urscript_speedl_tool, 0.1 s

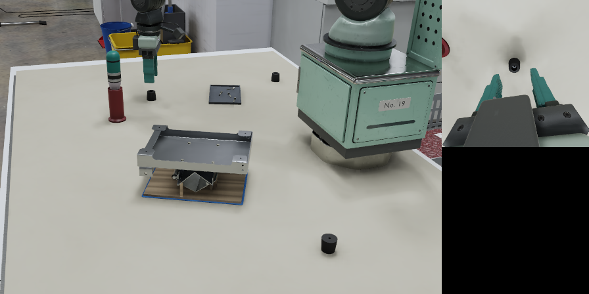R -195 515 1487, 0 100 0, 4 0 100, 52. Camera 591, 1 45 89, 100 -2 0

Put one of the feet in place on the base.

speedl(in_tool([-0.002, 0.005, 0.023, 0.00, 0.00, 0.00]), a=5)
rq_move(113)
